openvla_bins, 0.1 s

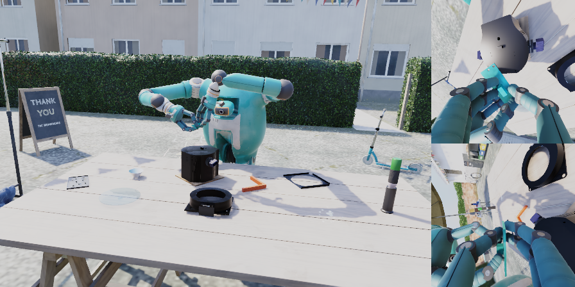R -97 -83 1430, 81 54 -24, -44 82 37, 0, tips 0 -7 146, 12 8 146, -12 8 147. L -70 -101 1453, -37 84 39, 39 52 -76, 16, tips 0 17 145, 12 -15 146, -12 -15 146. Base. Camera 587, 3 -97 -26

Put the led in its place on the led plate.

128 128 128 128 128 128 0 128 128 128 128 128 128 128 127 127 128 128 128 128 128 128 31 128 127 128 128 129 128 128 129 128 128 128 128
